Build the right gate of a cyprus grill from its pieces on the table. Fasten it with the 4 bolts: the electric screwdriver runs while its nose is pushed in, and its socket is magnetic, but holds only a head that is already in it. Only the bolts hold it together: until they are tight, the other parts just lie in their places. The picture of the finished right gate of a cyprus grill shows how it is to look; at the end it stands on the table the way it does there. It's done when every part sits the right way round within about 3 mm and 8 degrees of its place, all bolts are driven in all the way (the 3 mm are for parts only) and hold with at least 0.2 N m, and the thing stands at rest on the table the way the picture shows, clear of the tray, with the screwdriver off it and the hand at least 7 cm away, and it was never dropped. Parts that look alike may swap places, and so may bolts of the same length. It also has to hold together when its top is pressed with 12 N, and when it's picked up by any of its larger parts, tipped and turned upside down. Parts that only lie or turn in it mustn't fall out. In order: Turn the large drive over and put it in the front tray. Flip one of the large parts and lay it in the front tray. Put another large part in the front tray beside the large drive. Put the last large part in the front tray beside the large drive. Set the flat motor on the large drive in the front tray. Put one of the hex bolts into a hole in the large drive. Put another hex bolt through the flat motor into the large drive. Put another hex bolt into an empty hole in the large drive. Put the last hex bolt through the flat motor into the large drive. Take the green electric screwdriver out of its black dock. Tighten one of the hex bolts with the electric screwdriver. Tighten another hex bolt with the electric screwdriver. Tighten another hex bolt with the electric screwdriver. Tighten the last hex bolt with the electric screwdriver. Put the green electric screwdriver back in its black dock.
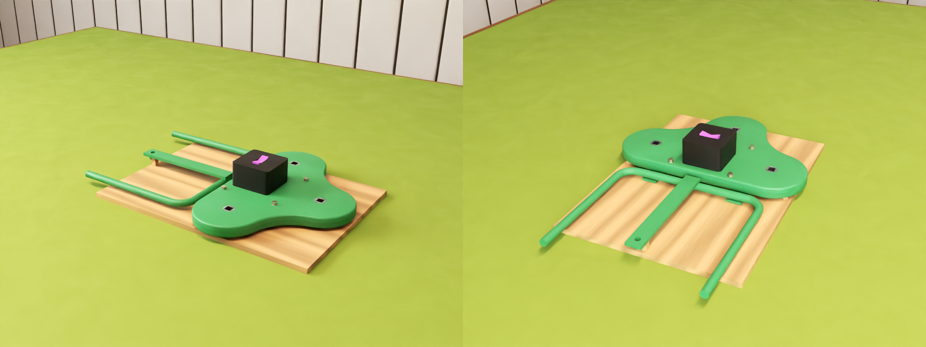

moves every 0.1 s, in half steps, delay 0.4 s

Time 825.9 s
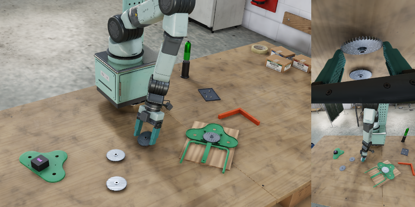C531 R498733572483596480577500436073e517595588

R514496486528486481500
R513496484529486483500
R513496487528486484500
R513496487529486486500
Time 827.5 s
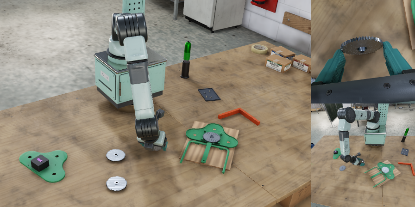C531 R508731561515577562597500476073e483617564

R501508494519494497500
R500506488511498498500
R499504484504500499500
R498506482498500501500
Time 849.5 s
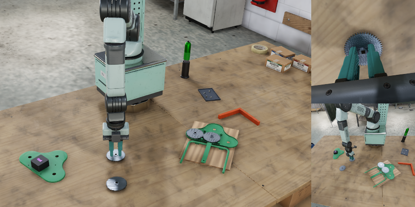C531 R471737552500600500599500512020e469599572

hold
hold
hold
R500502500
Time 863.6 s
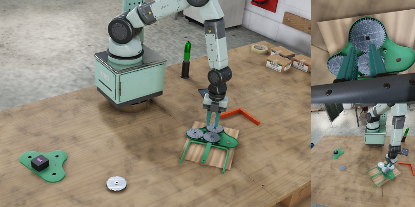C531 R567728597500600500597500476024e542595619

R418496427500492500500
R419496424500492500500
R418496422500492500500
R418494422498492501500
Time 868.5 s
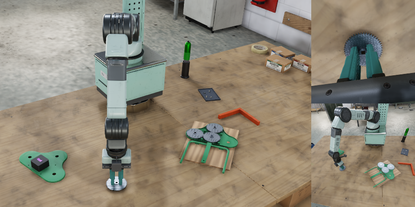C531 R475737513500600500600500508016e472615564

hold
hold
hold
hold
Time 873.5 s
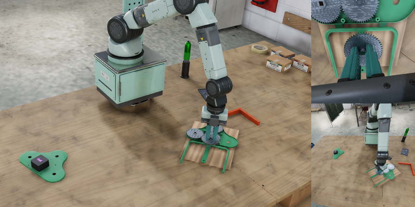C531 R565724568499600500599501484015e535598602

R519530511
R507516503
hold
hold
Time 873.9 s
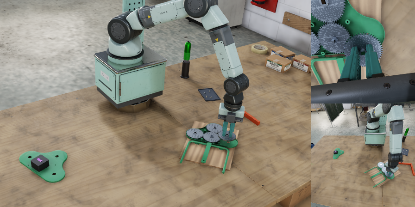C531 R582728578500600500598500479015e545605611

hold
hold
hold
hold
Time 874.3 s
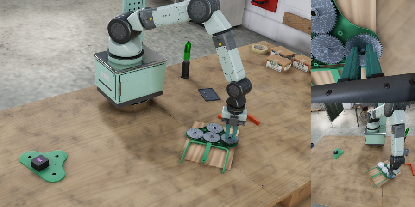C531 R585732580500600500598500479015e547608611

hold
R500500500
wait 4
R500502500
R500508500499500498500
R500510500498500497500
R498510501
R501508502501498497500
R499506503505496497500
R498504501508498497500
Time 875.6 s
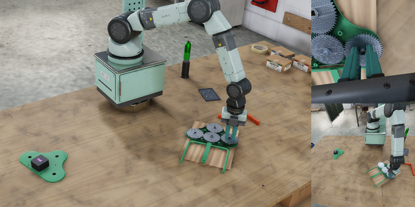C531 R585733580500600500598500479015e547609611

R497502502508498502500
R497500502508500504500
R498502501508502504500
R499502498505508504500
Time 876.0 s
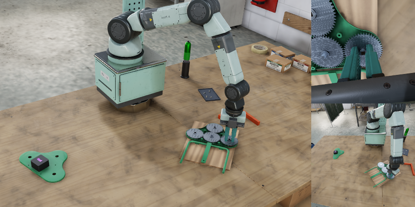C531 R584735580503600500598498480015e546610610

R498502497501512502500
R499502498497508502500
R500502500491500501500
R500502500488494500500
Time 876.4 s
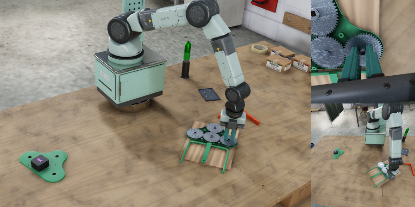C531 R584735580501600506598501480015e546611607

R501504502491492501500
hold
R500500500497498499500
hold
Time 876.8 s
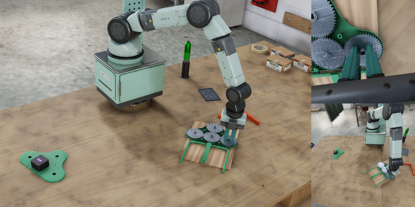C531 R584736580500600504597501476015e547611608

hold
hold
hold
hold
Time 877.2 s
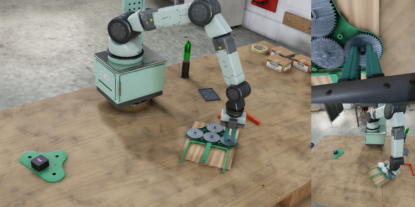C531 R584736581500600500598500479015e548611611

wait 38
R500498500
R501496502
hold
R500500500500500500514
R500500500500500500509
hold
hold
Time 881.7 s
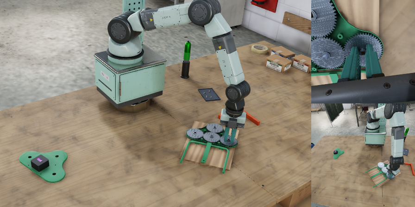C531 R584736581500600500598500479015e548611611

R500500500
hold
R500496500
R492480498
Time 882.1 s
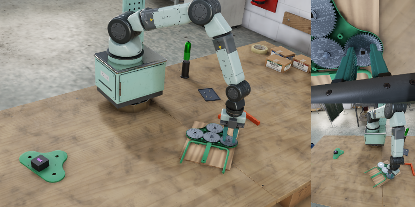C531 R584736581500600500598500479024e548611611

R478464495500496500500
R450458485500490500500
R421460478500486500540
R401472474501482502540
R393484475501480502540
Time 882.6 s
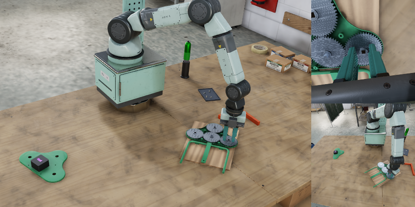C531 R584734581500600500598500479024e547609611

R391492476500482500540
R391492473500482500540
R394492474500482500539
R395492476501482502500
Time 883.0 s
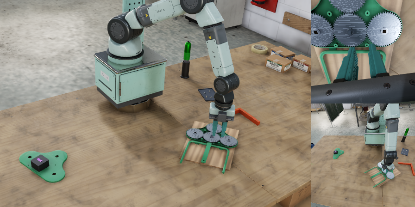C531 R569726576500600499599500489024e538598607

R400494475501482502500
R396494473500482500500
R396492473500482500500
R397492475500482500500
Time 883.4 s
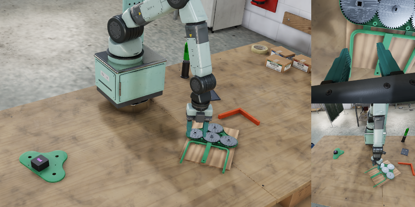C531 R546724571500600499600500503058e524591598

R394492474500482500500
R393494472500482500500
R393496472501482502500
R396496473501482502500
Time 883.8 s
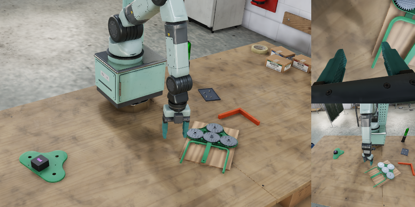C531 R524723566500600500599500516069e509587590

R391496473500482500500
R393494472500482500500
R394494474498482501500e404500496
R391492473498482501500
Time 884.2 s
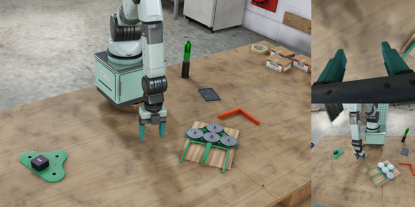C531 R502721560500600500596500530069e491585584

R391492473500482500500
R389494470500480500500
R394498470500482500500
R396498470501482502500
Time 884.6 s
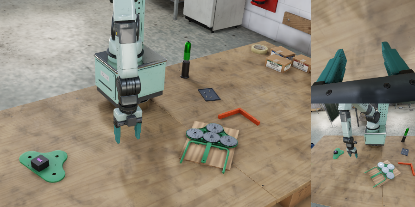C531 R479720554500600500591500542069e471585582

R396498473501482502500
R397496475500482500500
R393494475500482500500
R394492474498482501500
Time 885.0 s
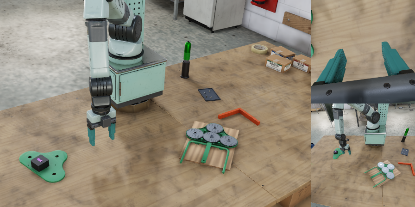C531 R456719548500600500584500555069e451587583

R394494474498482501500
R401502477500482500500
R404518477500482500500
R417532480500484500500
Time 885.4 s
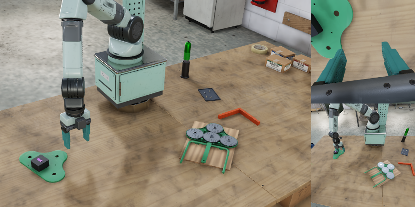C531 R433718542500600501576500565069e434591587

R443536487500490500500
R468532492
R489518495498498501500
hold
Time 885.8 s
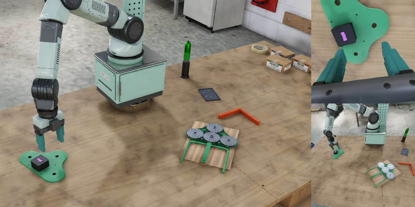C531 R412719537500600500566500575069e421599590

hold
hold
hold
hold
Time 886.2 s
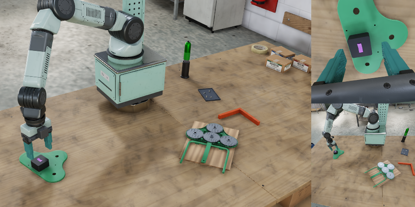C531 R404725535500600500562500578069e416607589

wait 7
R499508498
R497526492
R498542489
R497548492
R498542497
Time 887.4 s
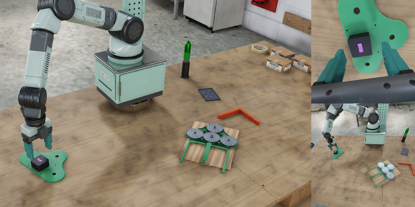C531 R404725535500600500562500578069e416607589

R499534498
R500526500
R500516500
R500506500
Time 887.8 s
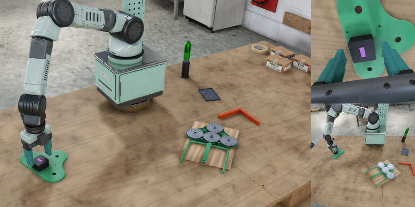C531 R403732534500600500562500578069e416613587

hold
hold
R500500500500500500460
R500500500500500500460
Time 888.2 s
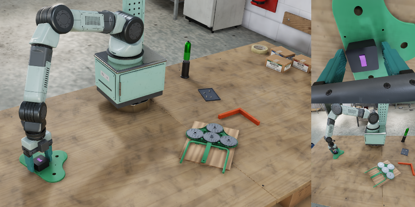C531 R403738533500600500562500578069e415618585

R500500500500500500460
R500500500500500500460
R501502502500500500490
R500502500500500500490
R500502500500500500490
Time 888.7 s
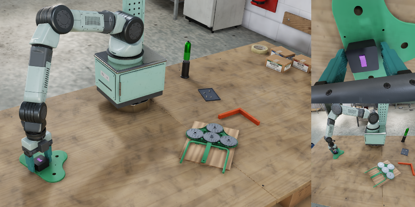C531 R403738533500600500562500578057e415618585

hold
hold
hold
hold
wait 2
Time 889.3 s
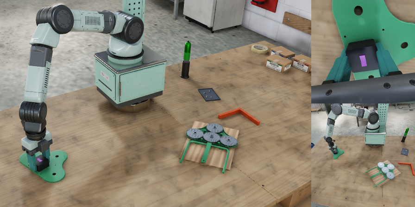C531 R403738533500600500562500578048e415617585

hold
hold
hold
hold
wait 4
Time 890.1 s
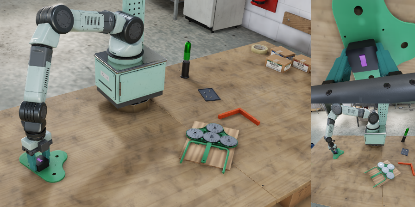C531 R403738533500600500562500578048e415617585

hold
hold
hold
hold
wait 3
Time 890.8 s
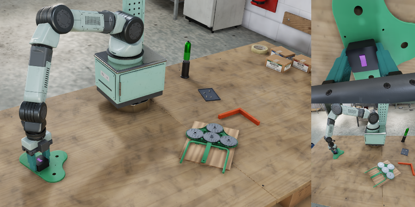C531 R403738533500600500562500578048e415617585

hold
hold
hold
hold
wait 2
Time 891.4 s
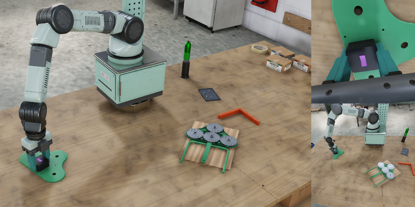C531 R403738533500600500562500578048e415617585

hold
hold
hold
hold
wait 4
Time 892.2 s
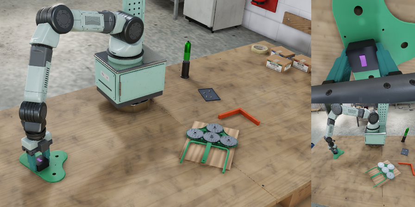C531 R403738533500600500562500578048e415617585

hold
hold
hold
hold
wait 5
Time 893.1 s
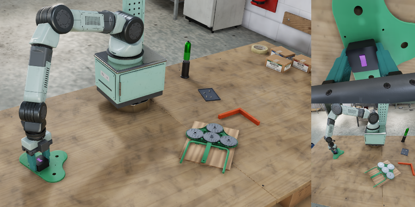C531 R403738533500600500562500578048e415617585

hold
hold
hold
hold
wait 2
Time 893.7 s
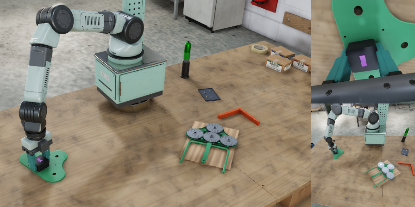C531 R403738533500600500562500578048e415617585

hold
hold
hold
R504492502
R511476502
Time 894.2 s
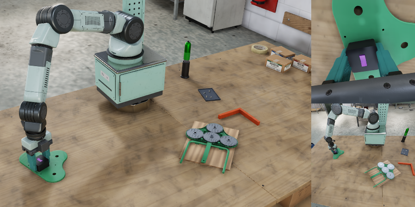C531 R403738533500600500562500578048e415617585

R532460508
R561454520500496500500
R584460529500494500500
R596474530502494499500
R604484530502494499500
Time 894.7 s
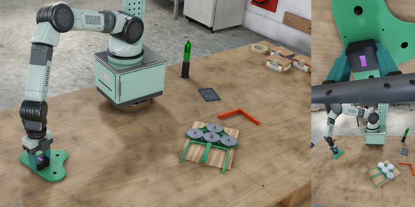C531 R404736534500600500562500578048e416615585

R602488528500492500500
R602488528500492500500
R606488530502492499500
R606490533502494499500
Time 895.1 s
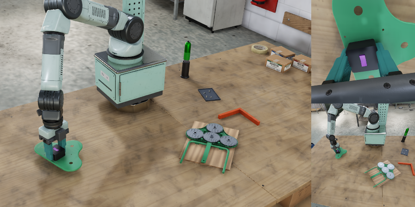C531 R420729539500600500560500580048e425603585

R604488534500494500500
R601488537500494500500
R604492534502492499500
R605496532502492499500
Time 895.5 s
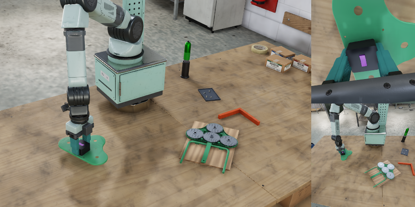C531 R442726545500600500555500583048e439595582

R606496530500494500500
R603496533500494500500
R604494534500492500500
R604494534500492500500
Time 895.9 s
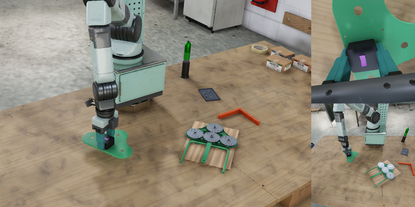C531 R464725553500600500551500586048e457589580

R603494533502494499500
R605492532502494499500
R607490532500494500500
R603490533500492500500
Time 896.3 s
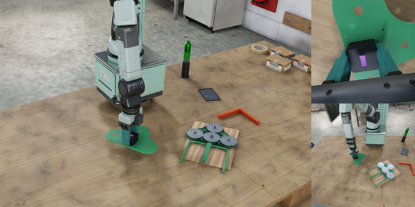C531 R487724559500600500546500589048e477587580

R602492531500492500500
R599492530500494500500
R602492531502494499500
R605492532501492497500e551506524
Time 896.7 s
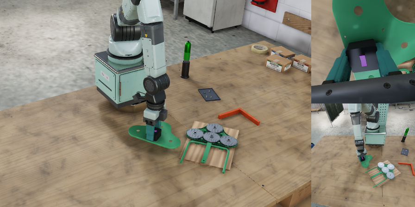C531 R509723566500600500542500591048e495586585

R605494532500492500500
R602498531500494500500
R602504531499494498500
R596514530499494498500
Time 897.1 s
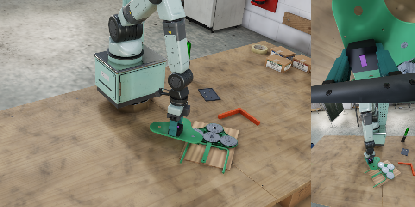C531 R530721573500600500538500593048e509586591

R588526528500494500500
R564532520
R537534512
R514526503499498498500
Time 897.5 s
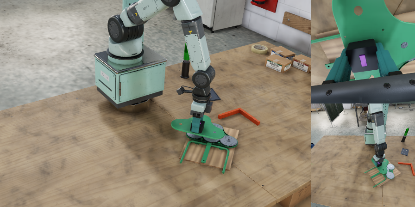C531 R552721580500600500533500594048e521589597

hold
R500500500
hold
hold
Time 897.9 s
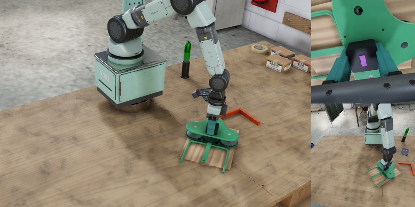C531 R566728584499600500531500595048e531597599

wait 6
R500500500
R498504501
R498508501501502502500
R500510500
R502508499
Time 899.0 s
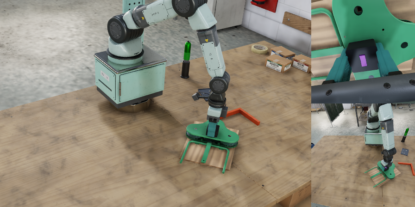C531 R567729584500600499530501595048e532598599

R500506500
R498504501
R499504503
hold
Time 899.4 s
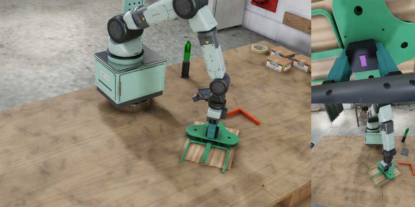C531 R567731584499600500531500595048e533599599

R500500500
R499500498
hold
R502500499
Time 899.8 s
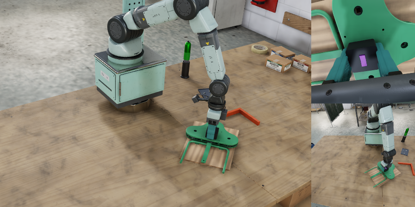C531 R566732585499600500531500595048e533600599

hold
hold
R500500500
R498502501
R498504501
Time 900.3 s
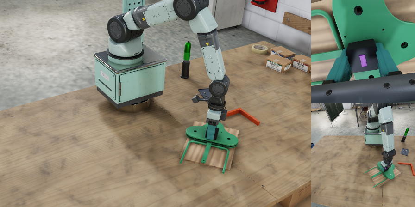C531 R566733584499600500531500595048e533601598

R500504500
R501502502500496500500
R499502503
R498502501502500499500
R496502501502504499500
